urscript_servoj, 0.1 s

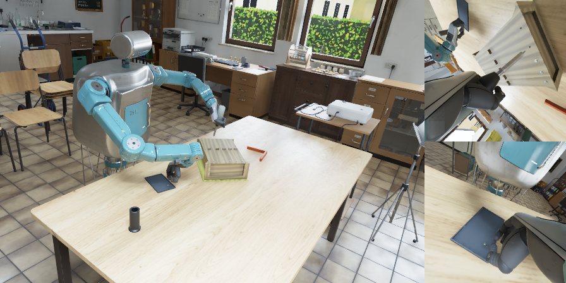R joints 60 16 -66 68 84 -104 -92, 409 -116 25, -9 -24 -97, -83 56 -6, 2, tips 17 34 107, 18 60 108, 6 43 74. L joints 63 72 -63 125 47 -45 -59, 541 297 223, 86 29 -42, -7 88 47, 0, tips 36 -63 103, 20 -35 72, 6 -35 70. Torso joints 289. Base. Camera 1003 -1303 841, -30 87 -40, 93 36 10
servoj([1.0469, 0.2770, -1.1556, 1.1852, 1.4597, -1.8087, -1.6133]) # right
rq_move(248) # right
set_thumb([0.017, 0.034, 0.107]) # right
set_index([0.018, 0.060, 0.108]) # right
set_middle([0.006, 0.043, 0.074]) # right
servoj([1.0983, 1.2640, -1.1068, 2.1740, 0.8143, -0.7923, -1.0304]) # left
rq_move(255) # left
set_thumb([0.036, -0.063, 0.103]) # left
set_index([0.020, -0.035, 0.072]) # left
set_middle([0.006, -0.035, 0.070]) # left
set_torso([0.289])
set_base([0.000, 0.000, 0.0000])

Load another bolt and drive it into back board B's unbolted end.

servoj([1.0374, 0.2761, -1.1578, 1.1791, 1.4489, -1.7948, -1.6248]) # right
servoj([1.0809, 1.2589, -1.1121, 2.1732, 0.7842, -0.7880, -1.0121]) # left
set_thumb([0.034, -0.066, 0.101]) # left
set_index([0.021, -0.044, 0.056]) # left
set_middle([0.006, -0.043, 0.055]) # left
set_base([0.000, 0.000, 0.0003])
